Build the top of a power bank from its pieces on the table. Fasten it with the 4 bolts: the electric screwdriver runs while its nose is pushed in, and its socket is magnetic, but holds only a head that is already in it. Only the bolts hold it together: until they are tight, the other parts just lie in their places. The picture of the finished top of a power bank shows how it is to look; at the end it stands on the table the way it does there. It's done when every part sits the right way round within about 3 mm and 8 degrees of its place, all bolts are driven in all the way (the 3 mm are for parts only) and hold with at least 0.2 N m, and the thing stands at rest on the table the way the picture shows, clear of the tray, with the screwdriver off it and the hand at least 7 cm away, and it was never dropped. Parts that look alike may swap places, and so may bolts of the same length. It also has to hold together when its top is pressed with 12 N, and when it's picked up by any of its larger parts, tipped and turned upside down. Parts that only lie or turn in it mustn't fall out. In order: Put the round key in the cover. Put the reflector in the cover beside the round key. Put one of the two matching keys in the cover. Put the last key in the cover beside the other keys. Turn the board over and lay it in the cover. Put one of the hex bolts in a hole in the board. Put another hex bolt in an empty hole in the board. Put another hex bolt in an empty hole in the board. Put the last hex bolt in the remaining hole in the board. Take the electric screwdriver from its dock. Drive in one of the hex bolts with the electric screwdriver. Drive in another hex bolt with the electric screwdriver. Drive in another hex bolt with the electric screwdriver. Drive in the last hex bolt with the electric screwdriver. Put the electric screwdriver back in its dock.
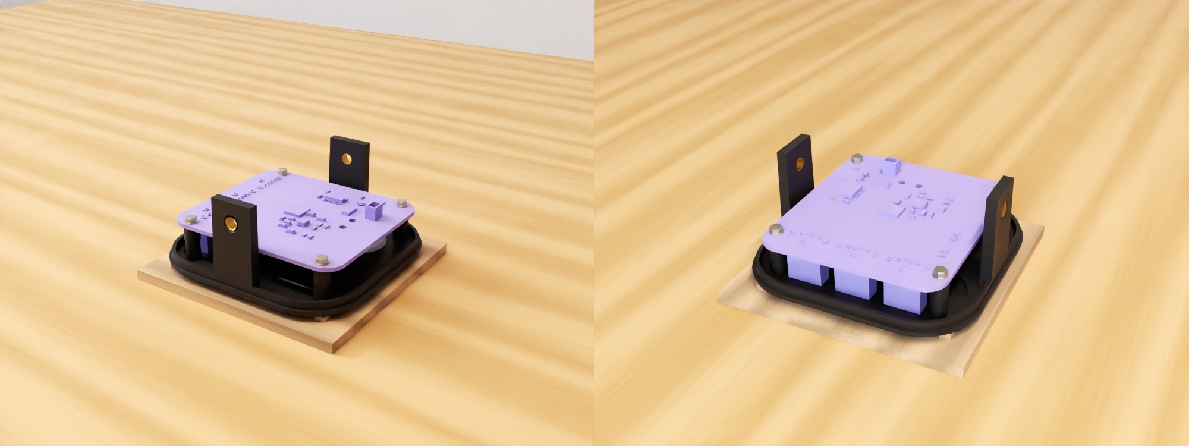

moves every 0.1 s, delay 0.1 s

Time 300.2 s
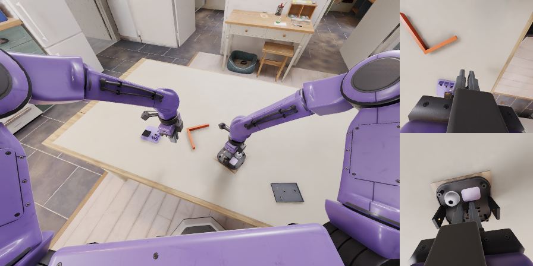C553 R539657336499600501433500426012e580535304 L473629340500600500471500404009e434521288

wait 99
R500499500 L500500500500499500500
R500492500 L497501503500495500500
R500483500500501500500 L493504506500488501505
R502470501500504500500 L486508512501477501500
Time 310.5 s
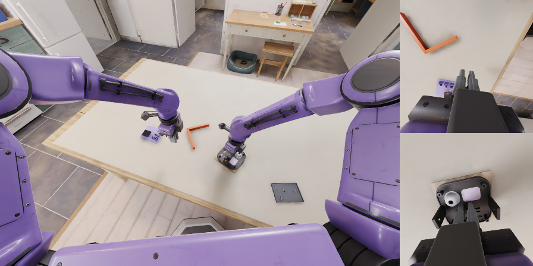C553 R539656336499600501433500426009e580534303 L473629340500600500473500404009e434521288

R506459503500509501500 L479511518501467502500
R515453507500521503500 L473514524501458502500
R525452512499535505500 L468515528502451502500
R536460518498547507500 L466515531502447502500
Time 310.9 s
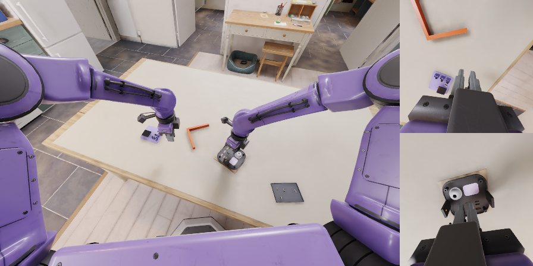C553 R540647337499600501427500431009e584530299 L469632345499600500499500400014e437523290

R543471521497554508500 L466516533503445502504
R546483523496558509500 L466517534503445502500
R546491525495559509500 L466518535504445503500
R546496525493559509500 L466518533504447502500
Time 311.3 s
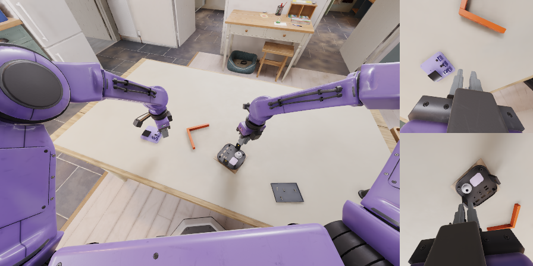C553 R552636342492600502404492475009e593525291 L459636354497600501552502414018e440527293

R546499525492559509500 L468517530504450502500
R546499524491559509500 L473519523504459502500
R544499522490559509500 L480522517503469502500
R544499522489559509500 L488524511502481501500
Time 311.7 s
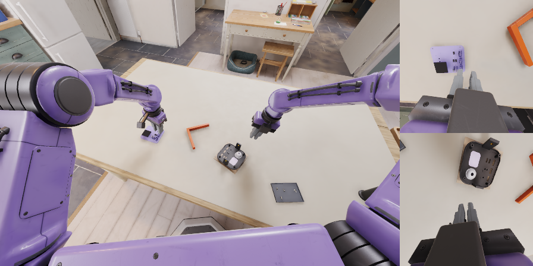C553 R565635349483599502408483535009e598527288 L450642363494600502588506452018e443534298

R545499523487558509500 L494523506
R546498523486558509500 L498516503501496500500
R546495523485557509500
R544493521485554509500
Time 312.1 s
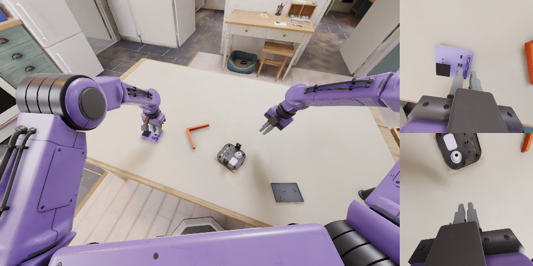C553 R579635356475597503447484583009e601530288 L447649366493600502594508467018e444540301

R539491520486550509500 L500501500
R532492516488540507500
R524494513491530505500
R515497508494519503500
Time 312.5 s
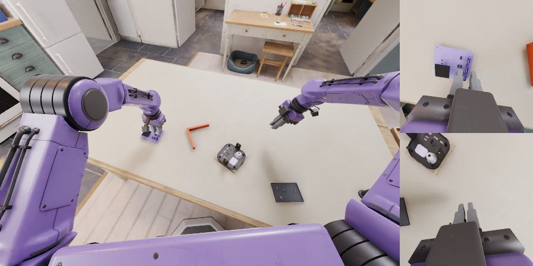C553 R592633362467594504502496600009e603534291 L447650366492600502594508468018e444541301

hold
hold
hold
hold
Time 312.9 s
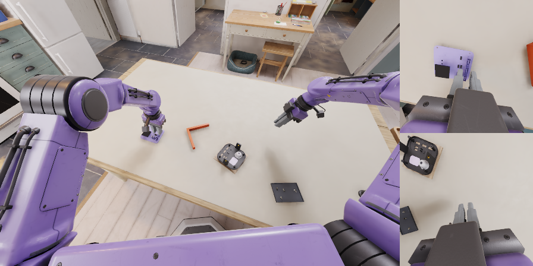C553 R595632363466594504514501599009e603535291 L447650366492600502594508468018e445541301

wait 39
L500504500499500500500
L500508500498499501500
L500513500
L500516501498499501500
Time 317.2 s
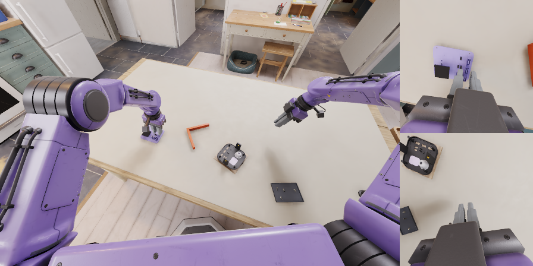C553 R595632363466594505514500599009e603535291 L447651366492600501594508468018e445542301

L500516501
L500514501
L500511500
hold
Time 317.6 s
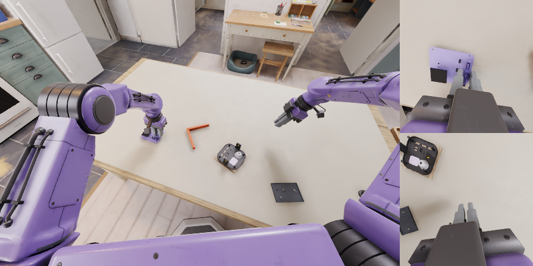C553 R595632363466594505514500599009e603535291 L447655366491600500594508468018e445546303

L500504499
hold
hold
L500500500500500500482
hold
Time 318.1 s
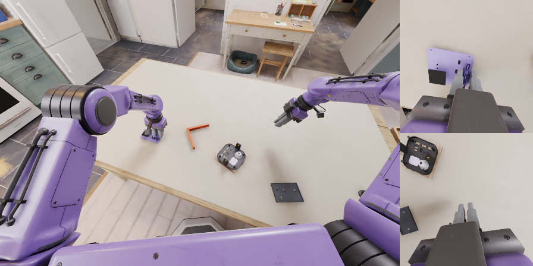C553 R595632363466594505514500599009e603535291 L447657366491600500594508468018e445547303

hold
hold
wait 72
R495500500499502502500 L500495500
R487500498497505504500 L500488499
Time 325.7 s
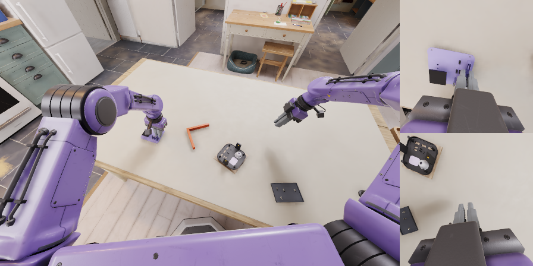C553 R595632363466594505515501599009e603535291 L447657366491600500594508468007e445547303

R472500496494511509505 L500476500
R455499493490517514500 L501464500
R440498491486523518500 L504457500500499496500
R429497491482526521500 L510455497500498491500
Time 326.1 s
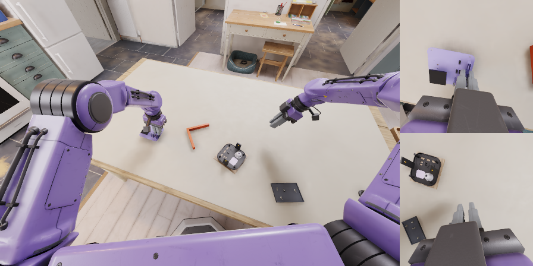C553 R587632362458591503525508597014e603535291 L447650366492600500595508468007e445543302

R422496492479528523500 L516462494501497485500
R418495493477528524500e492507511 L522473492501496480500
R416495493474528525500 L526483490501496476500
R416495491472527525505 L528490489501495473500
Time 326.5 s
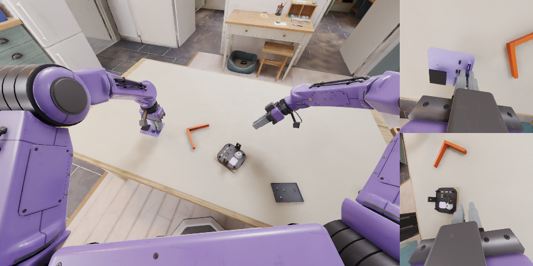C553 R564631360439579500546535582014e601536294 L451639365506600501596495471007e440535298

R417496490470525524504 L528492489501495472500
R417496488469523524500 L528493489501494472500
R419497488467521524500 L527492490500495472500
R422498490466519523500e488527520 L525491491500495472500
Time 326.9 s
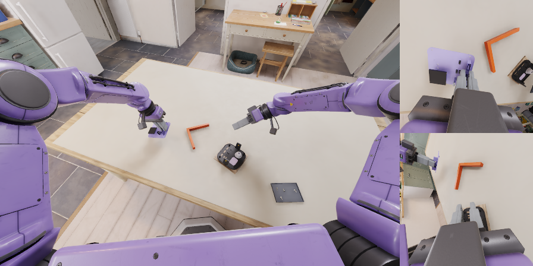C553 R539630358421562497551567554018e598540298 L460637361533594503592469476007e428533296

R425499492466517522500 L523491492499495472500
R427500493467514521500 L521491492499495472500
R433500493471511518500 L520491492499495472500
R444501494478508514500 L519490491499496471500
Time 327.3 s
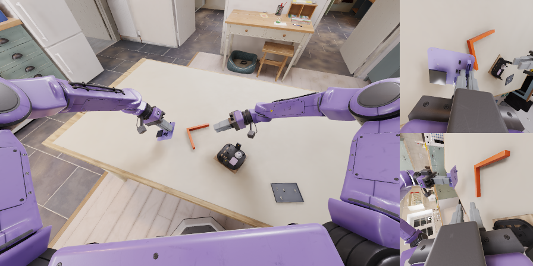C553 R514630355408539494538591515018e593550305 L468634358560580504579441481007e411539294

R455502494486505509500 L518489491498496471500
R465504495 L517489491498496471500
R475504497 L517488491498497472500
R485503498 L516488491498497472500
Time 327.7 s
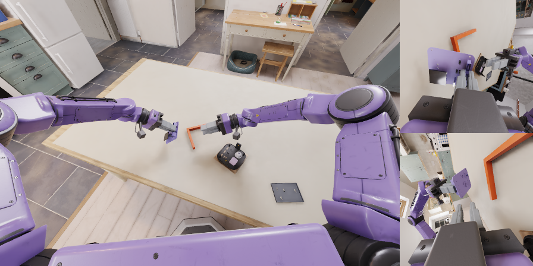C553 R503631354405531493531595502018e590555308 L472631356578562505562423485007e402546293

L515486492498497472500
L515485492497497472500
L514484493497498472500
L514484493497498471500
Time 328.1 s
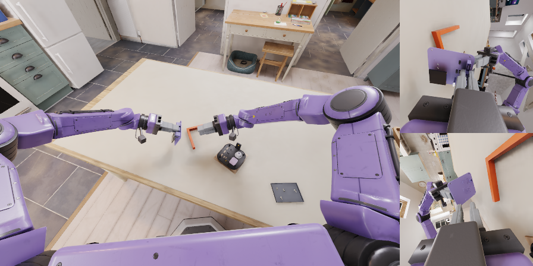C553 R500631354405531493530595502018e588556309 L477627353592538506538408489007e394557291

L513484493497499471500
L513485492497499471500
L513484492497499472500
L513485491496500472500
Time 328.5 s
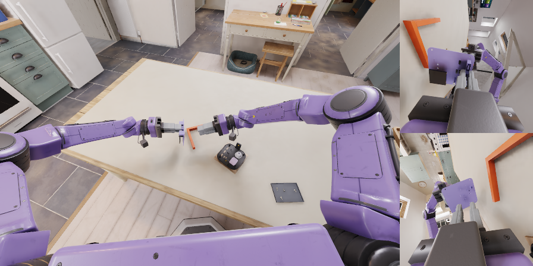C553 R500631354405531493531595502018e588556309 L481623351599510506510401493007e391568289

L512484491496500473500
L511485492497501474500
L510487494498500477500
L508490495498501482500
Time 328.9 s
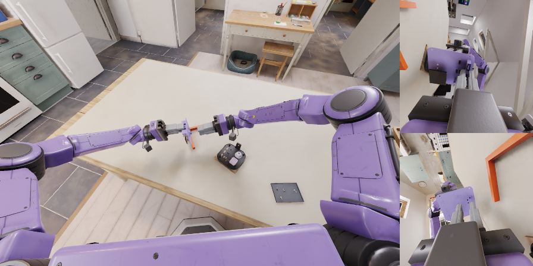C553 R500631354405531493531595502018e588556309 L485618349598480506480402497007e392581289

L505493496499500487500
L503495498499500493500
hold
hold
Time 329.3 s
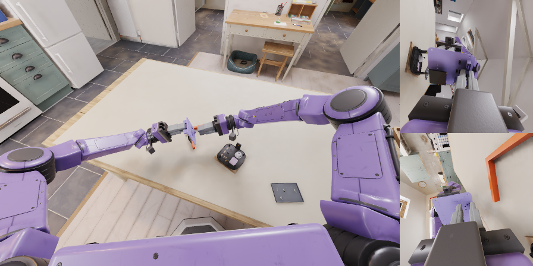C553 R500631354405531493530595502018e588556309 L486616348595470507470405498007e393584290

L500500499
hold
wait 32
R497501500500499500500
R494503500500498500500
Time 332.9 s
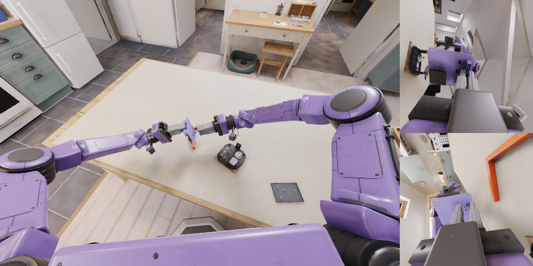C553 R500631354405531493530595502018e588556309 L486616348595470507470405498007e393585290

R491504499
R490505499500498500500e489504505
R490504499
R491504499
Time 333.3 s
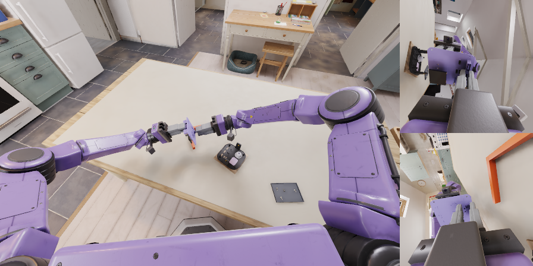C553 R498633353405530491530595502018e586557310 L486616348595470507470405498007e393585289

R493503499
hold
hold
hold
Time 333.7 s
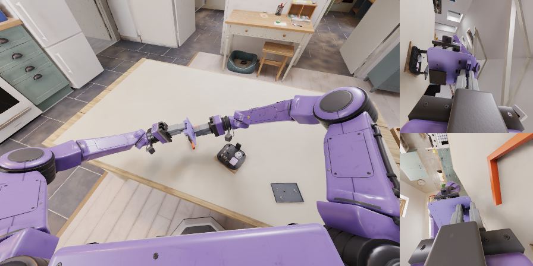C553 R496633353405530491530595503018e584558311 L486616348595470507470405498007e393585290

R499500500500500500482
hold
hold
hold
hold
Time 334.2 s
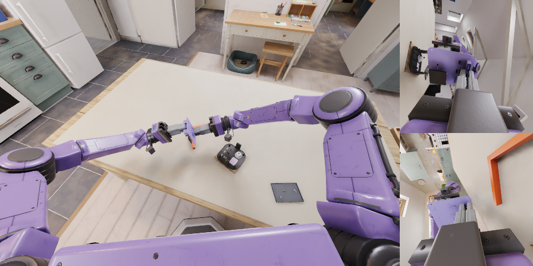C553 R496633353405530491530595503005e584558311 L486616348595470507470405498007e393585290

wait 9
L500499500500500499514
L500499500500500499511
hold
hold
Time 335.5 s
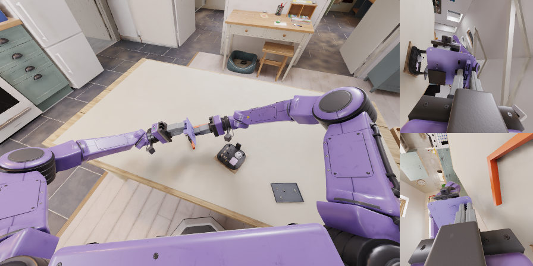C553 R496634353405531491530595503005e584558311 L486616348595469507469405498018e393585290

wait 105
L498501499
L491502499
L482505499501500503500
L474508500503500508500
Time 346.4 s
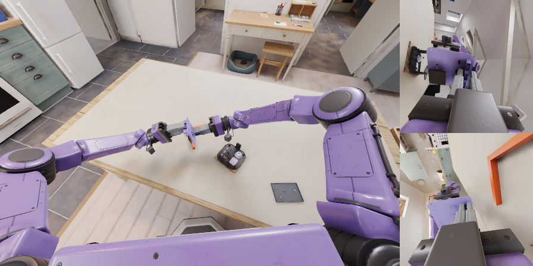C553 R496634353405531491530595503005e584558311 L486616348595469507469405498018e393585289

R502498501 L472511500505499516500
R506494505498500498500 L476512501508499525500
R512488512497501494500 L481513502510499532500
R522482520494502489500 L485513503512499536500
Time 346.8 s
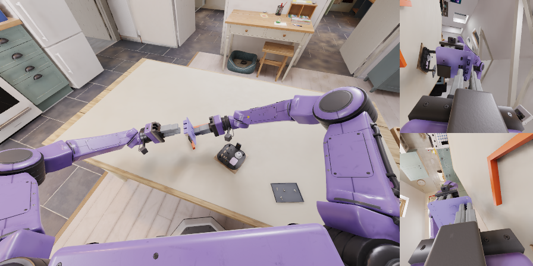C553 R497633354405531491531595502005e584557311 L478619348599484506485401493018e388578286

R530478526493504483500 L487514504513501538500
R536479531491506479500 L486513504513502539500
R539483532490507476500 L486513504513504539500
R542489529489508474500 L485512504512505539500
